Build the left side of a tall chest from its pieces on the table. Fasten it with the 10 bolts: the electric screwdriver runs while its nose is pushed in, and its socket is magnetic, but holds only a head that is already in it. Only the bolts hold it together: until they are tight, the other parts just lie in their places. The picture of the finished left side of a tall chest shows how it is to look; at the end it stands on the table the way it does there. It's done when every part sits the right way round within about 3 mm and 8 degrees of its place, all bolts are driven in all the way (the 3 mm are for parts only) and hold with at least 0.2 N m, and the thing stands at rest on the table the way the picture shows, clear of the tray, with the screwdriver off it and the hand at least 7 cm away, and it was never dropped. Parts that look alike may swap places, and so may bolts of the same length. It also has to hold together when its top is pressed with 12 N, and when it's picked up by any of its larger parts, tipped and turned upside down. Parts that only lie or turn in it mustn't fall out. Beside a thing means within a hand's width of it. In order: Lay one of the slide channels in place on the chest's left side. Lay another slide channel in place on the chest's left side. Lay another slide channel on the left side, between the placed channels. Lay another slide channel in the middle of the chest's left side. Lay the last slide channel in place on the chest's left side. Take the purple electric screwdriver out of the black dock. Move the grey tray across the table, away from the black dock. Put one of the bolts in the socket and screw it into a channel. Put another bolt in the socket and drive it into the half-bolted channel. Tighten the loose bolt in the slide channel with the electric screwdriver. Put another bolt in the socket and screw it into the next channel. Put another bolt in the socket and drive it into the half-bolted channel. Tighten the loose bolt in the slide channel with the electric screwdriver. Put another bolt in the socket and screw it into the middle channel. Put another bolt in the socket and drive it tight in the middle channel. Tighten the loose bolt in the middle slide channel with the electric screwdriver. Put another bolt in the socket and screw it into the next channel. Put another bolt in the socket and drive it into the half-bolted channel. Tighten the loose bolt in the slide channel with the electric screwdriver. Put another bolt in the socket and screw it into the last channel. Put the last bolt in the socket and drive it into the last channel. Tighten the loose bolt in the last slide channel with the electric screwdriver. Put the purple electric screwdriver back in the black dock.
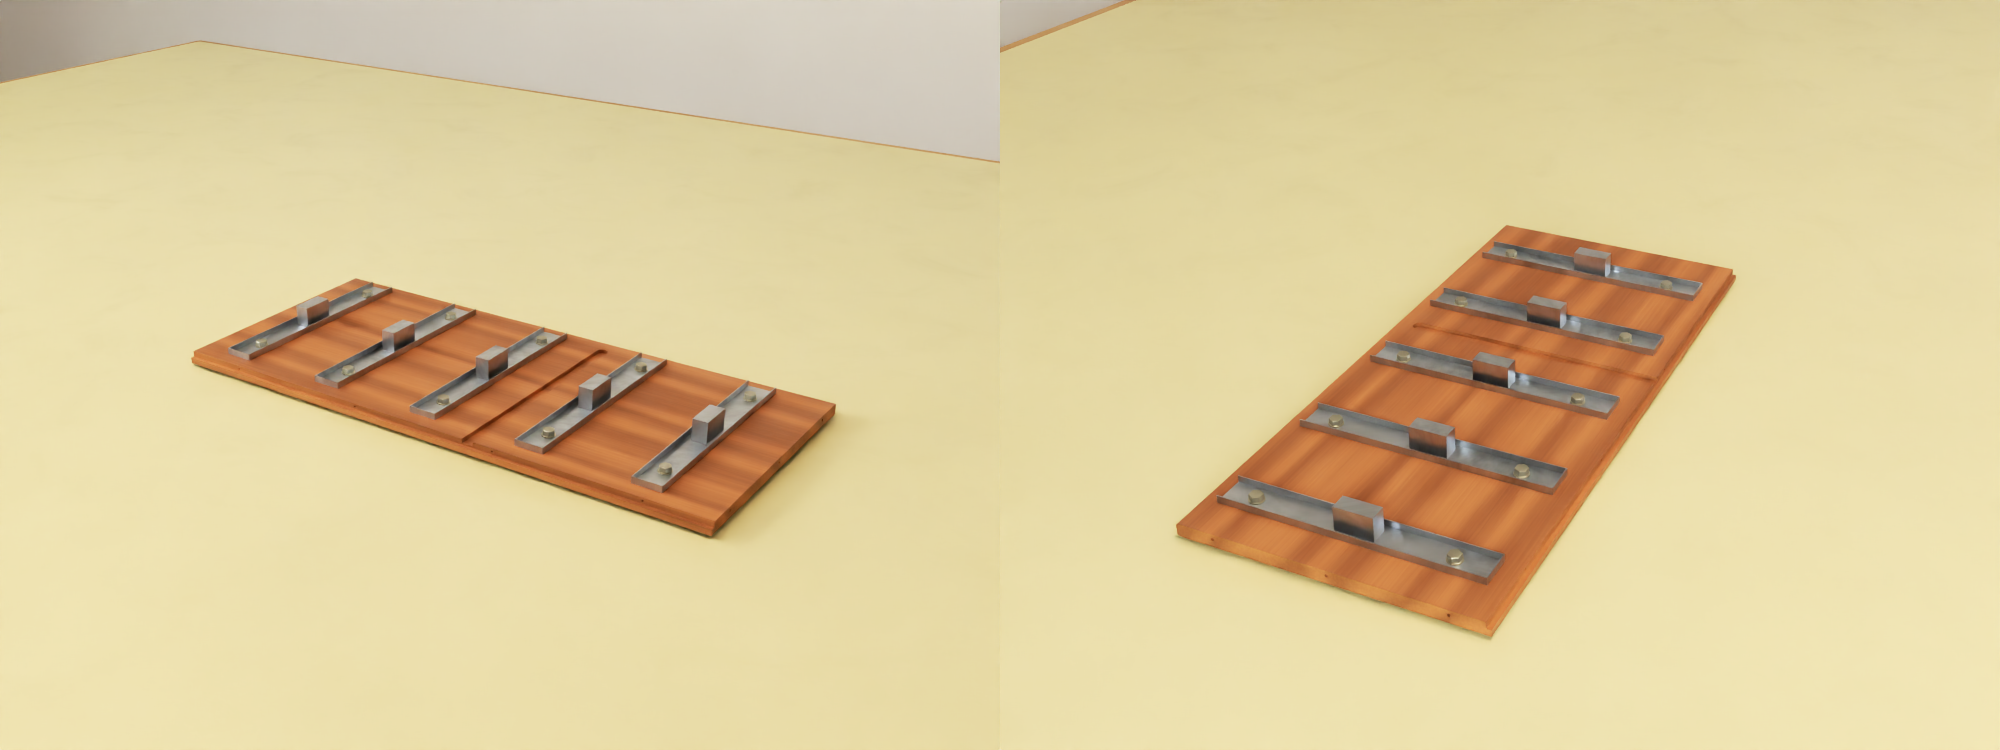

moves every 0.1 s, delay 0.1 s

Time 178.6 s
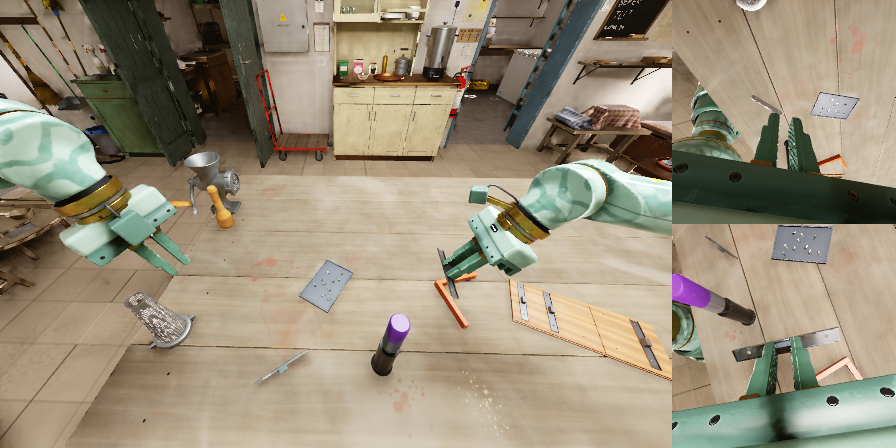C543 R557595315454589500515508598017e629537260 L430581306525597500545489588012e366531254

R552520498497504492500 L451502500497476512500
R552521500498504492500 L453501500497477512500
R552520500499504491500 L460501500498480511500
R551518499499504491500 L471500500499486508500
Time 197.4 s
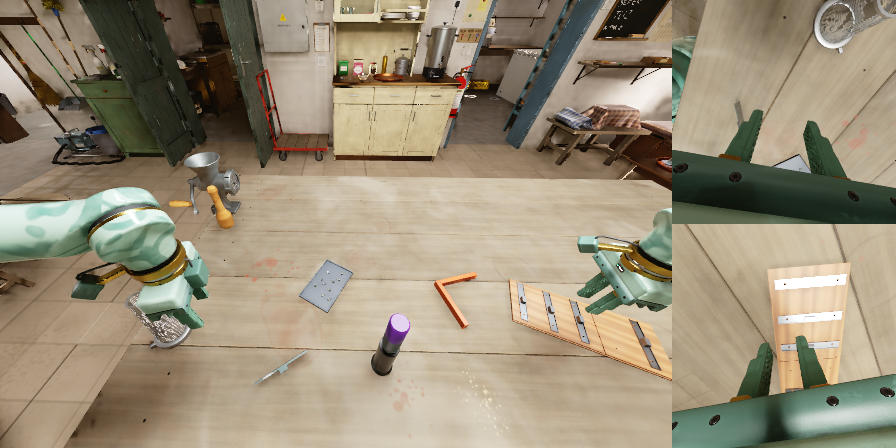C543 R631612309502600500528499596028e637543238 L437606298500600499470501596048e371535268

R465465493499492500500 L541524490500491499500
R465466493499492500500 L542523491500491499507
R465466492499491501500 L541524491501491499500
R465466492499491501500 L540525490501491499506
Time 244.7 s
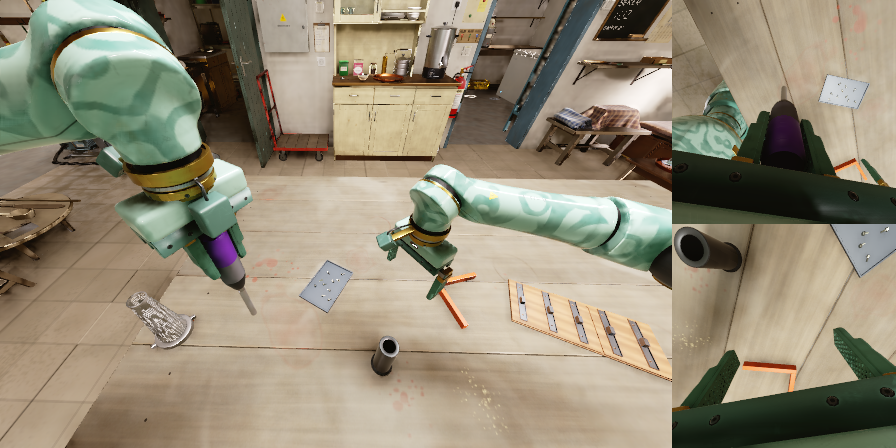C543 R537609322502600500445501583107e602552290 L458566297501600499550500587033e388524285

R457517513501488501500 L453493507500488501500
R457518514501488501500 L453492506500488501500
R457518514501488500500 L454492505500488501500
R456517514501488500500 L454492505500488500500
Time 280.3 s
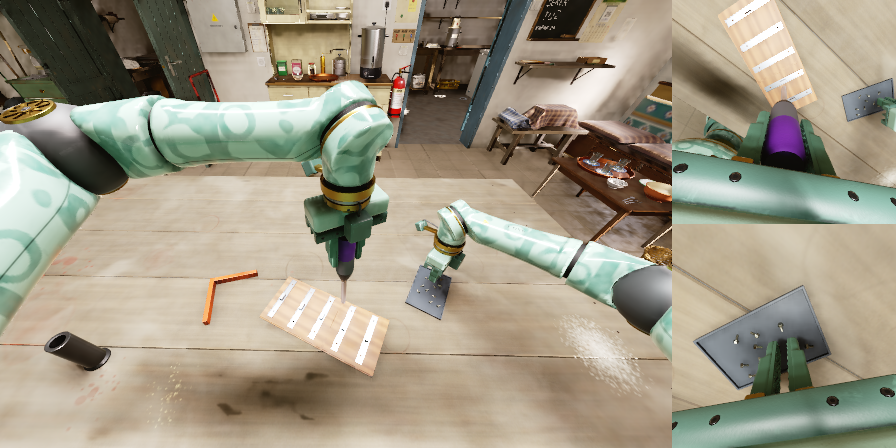C544 R569641342505600495570500571009e604568284 L503580310501600499590500543033e430528305

R500501499500500500500
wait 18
R500500500
R499502500500501500500
R498503500500502500500
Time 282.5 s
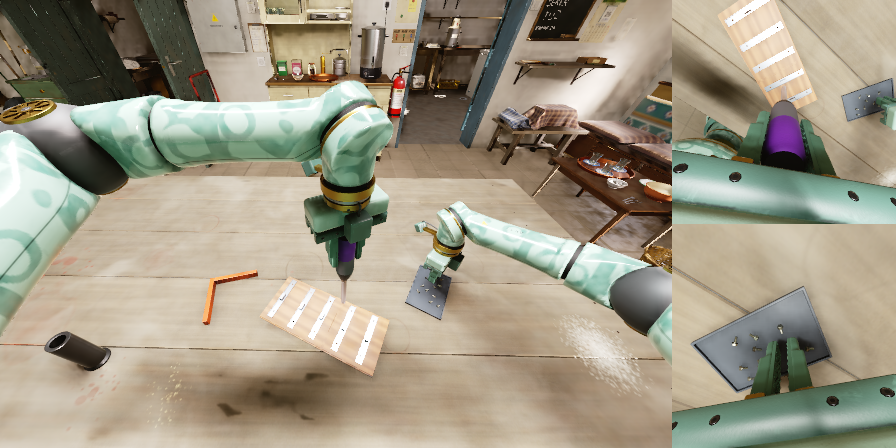C543 R569642342505600495570500571009e604569284 L503580310501600499590500543033e430528305

R498504501500503500500
R498504501
R498504500500502500500
R498504500
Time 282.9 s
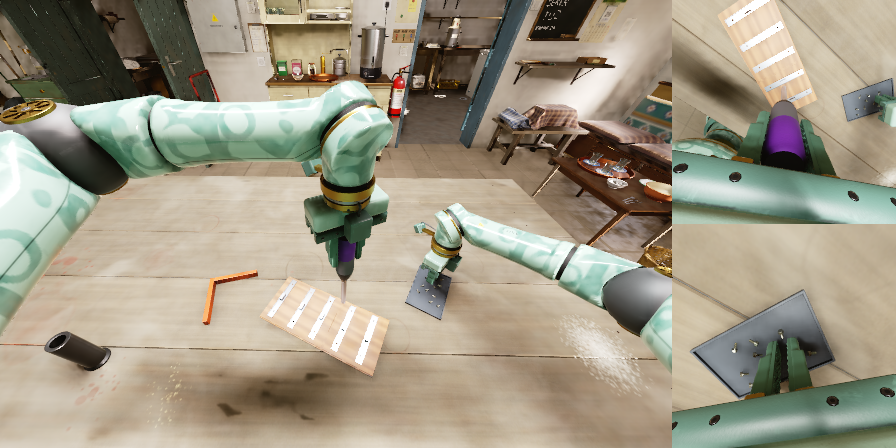C544 R569644343504600495572500569009e602570285 L503580310501600499590500543033e430528305

R499504500
R500504500
R501504499
R501503499
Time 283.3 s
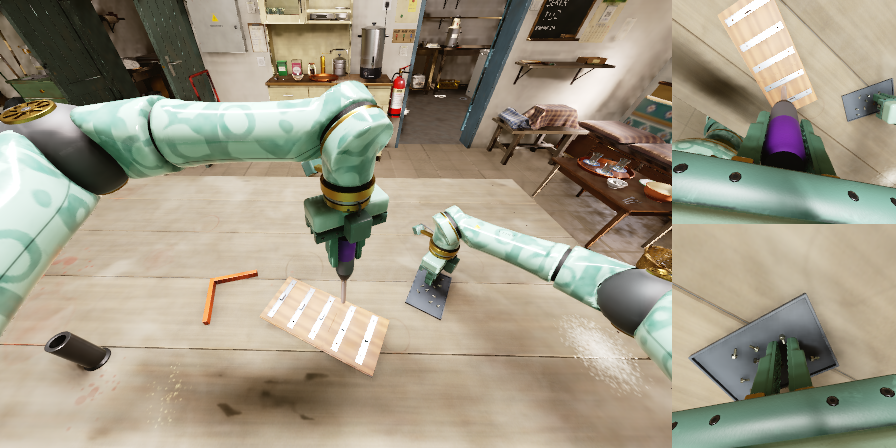C544 R568646343504600495573500568009e601571285 L503580310501600499590500543033e430528305

R500499499
hold
hold
hold
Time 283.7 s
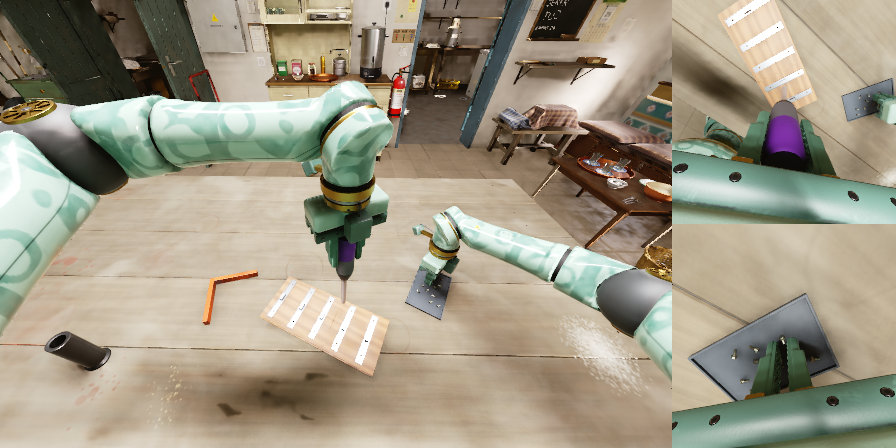C544 R568646343504600495573500568009e601571285 L503580310501600499590500543033e430528305

hold
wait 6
R500500499500500500497
hold
R500499499501500500497
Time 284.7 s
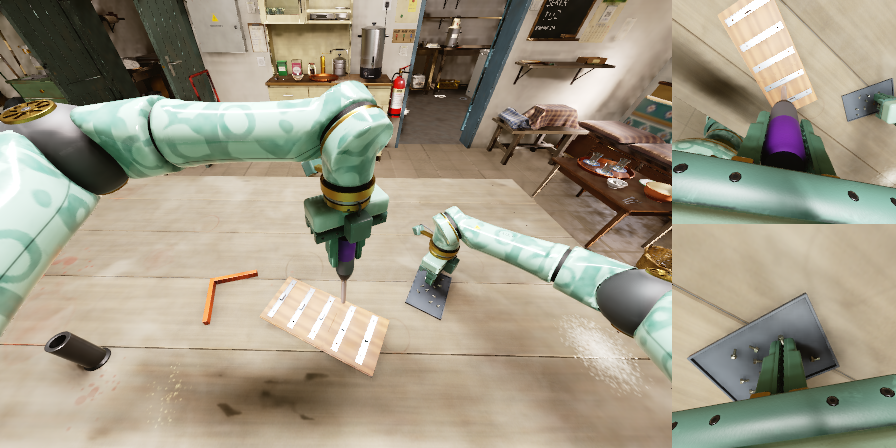C543 R568646343504600495573500568003e601571285 L503580310501600499590500543033e430528305

hold
R500499500500500500500
hold
hold
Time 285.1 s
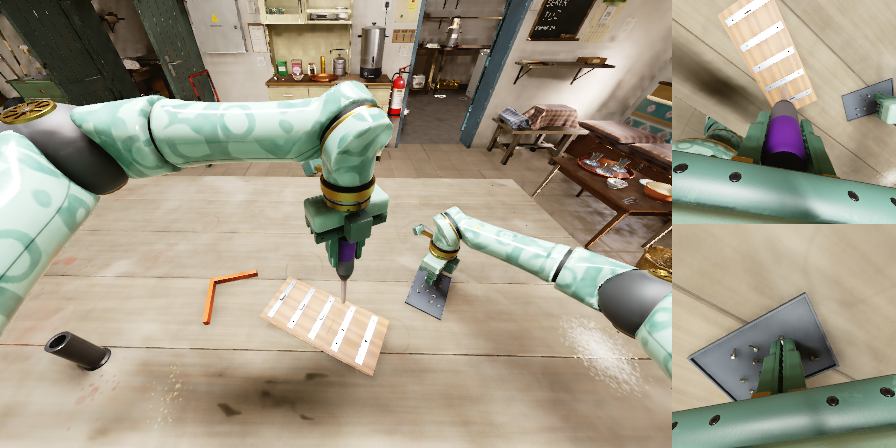C543 R568646343504600495573500568002e602571285 L503580310501600499590500543033e430528305

R500500499500500500509
hold
hold
hold
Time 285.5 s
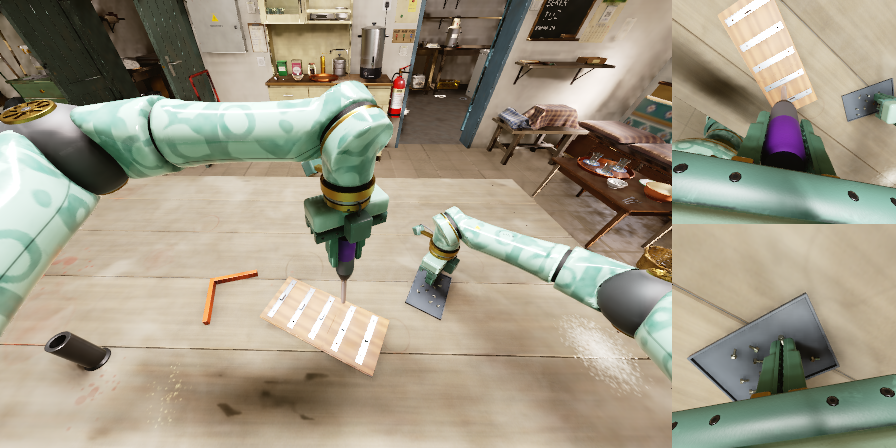C543 R568646343504600495573500568002e601571285 L503580310501600499590500543033e430528305

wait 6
R500499500500500500505
R500495499
R499490499
R495484497500498503500
R488480494499494507505
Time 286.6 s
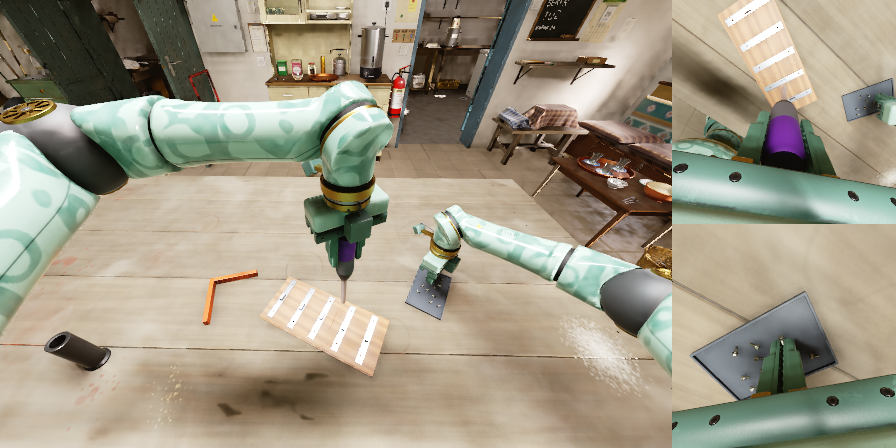C544 R568645343504600495573500568002e602570285 L503580310501600499590500543033e430528305

R476482487498488515500
R464487481498483523500
R455490477499479529500
R450490475500478532500
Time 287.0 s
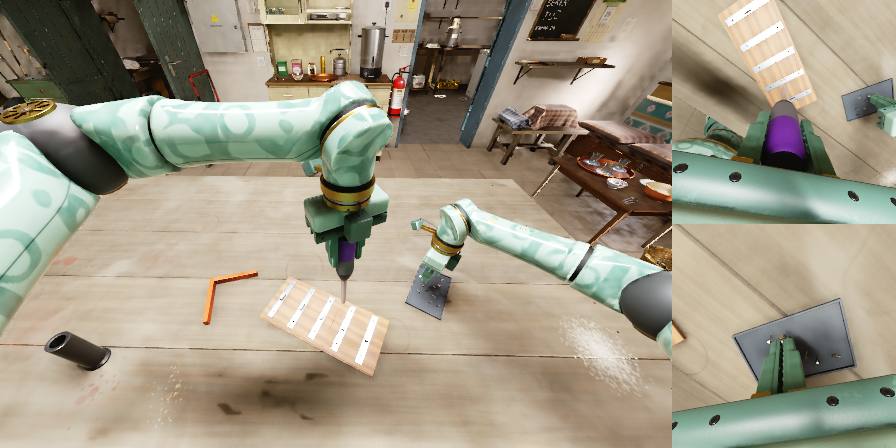C543 R559638338485599492560515579002e606569282 L503580310501600499590500543033e430528305

R449489475503478534500
R450489475505479535500
R452488474508481536500
R453488474510483536500
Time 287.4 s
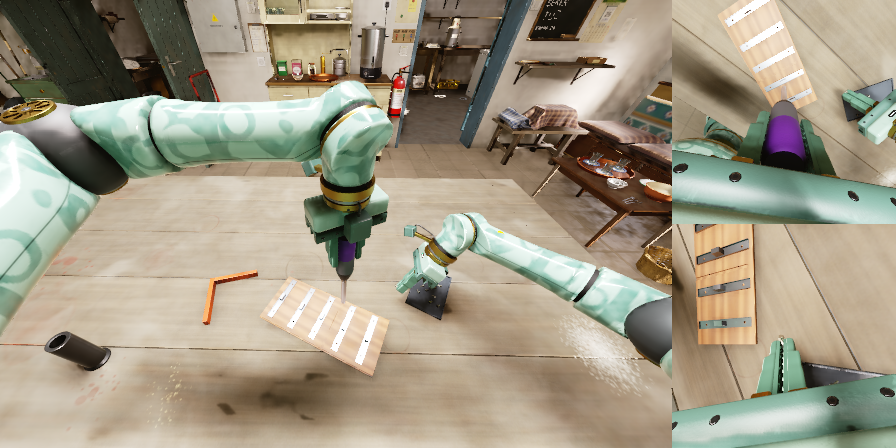C543 R538634328446582484519531593002e608577276 L503580310501600499590500543033e430528305

R453486475512485536500
R453486476513487535500
R457487478512490530500
R463489481510493524500
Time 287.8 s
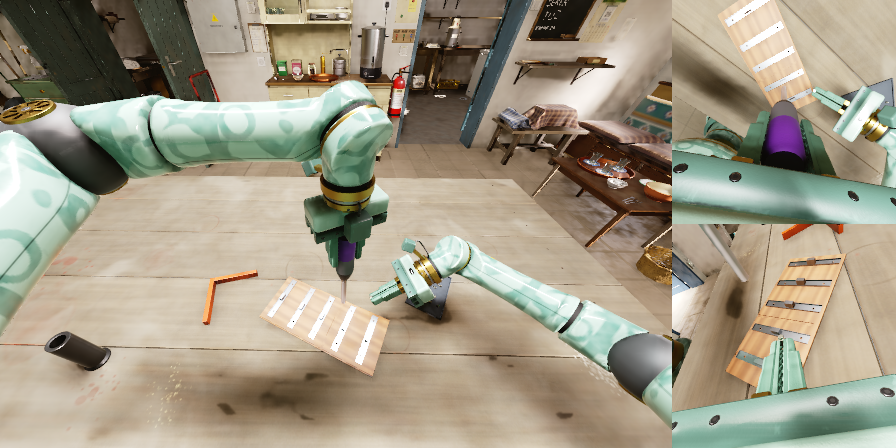C543 R518628317416549478484516597002e605589269 L503580310501600499590500543033e430528305

R471491487506497515500
R478493492502499507500
R486495496
R492497497
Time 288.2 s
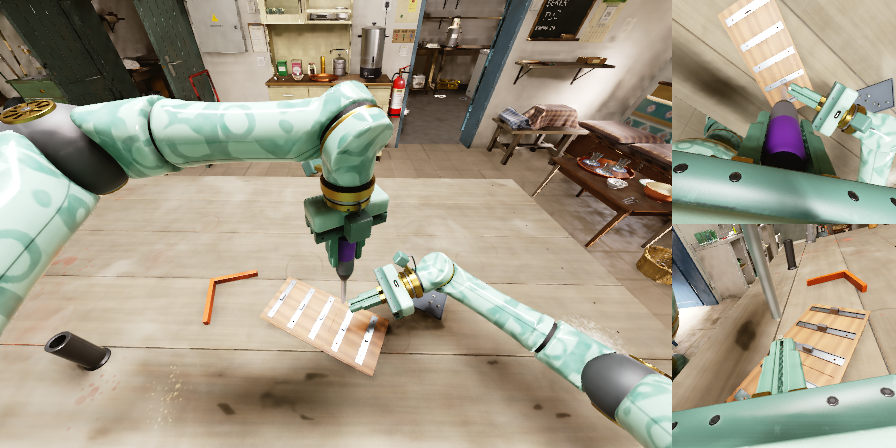C543 R505624311408530476476501597002e599596266 L503580310501600499590500543033e430528305

R496498498
hold
hold
hold
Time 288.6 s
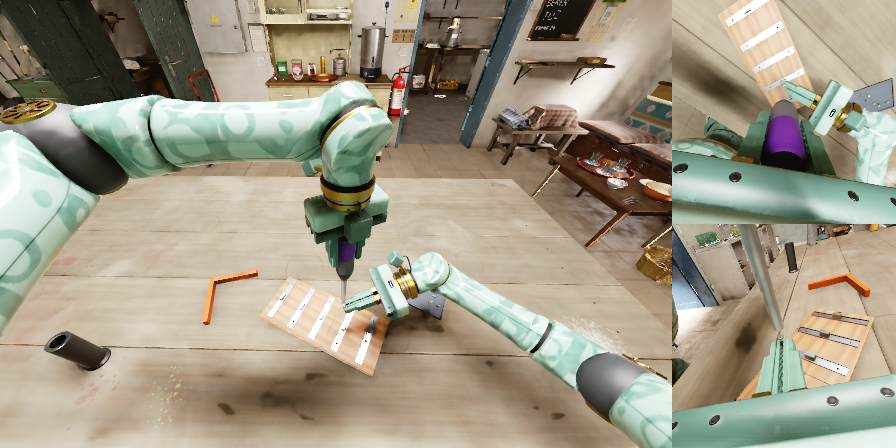C543 R503624311408530476476502597002e598597267 L503580310501600499590500543033e430528305

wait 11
R500498501
R499497502
R499495502
R499496501
R499497500
